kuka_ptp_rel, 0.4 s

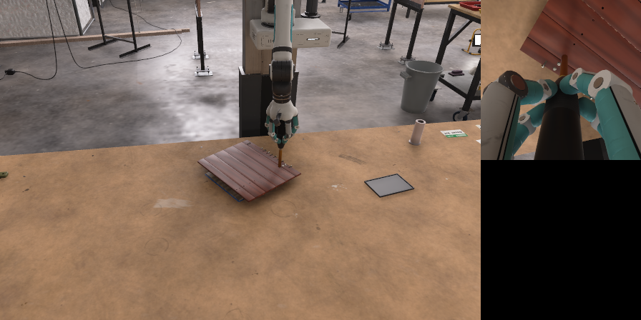R joints 11 49 95 5 38 151, 604 -92 172, -3 7 -100, -97 -23 1, 27, tips 0 -20 146, 18 -12 146, 16 16 146, -9 21 145, -21 -2 145. Torso joints 822. Base. Camera 1743 -397 864, -82 11 -56, 14 99 0

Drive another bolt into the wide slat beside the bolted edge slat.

PTP_REL {A1 0.10, A2 0.37, A3 -0.04, A4 0.03, A5 -0.30, A6 -0.14}
GRIP(12.6)
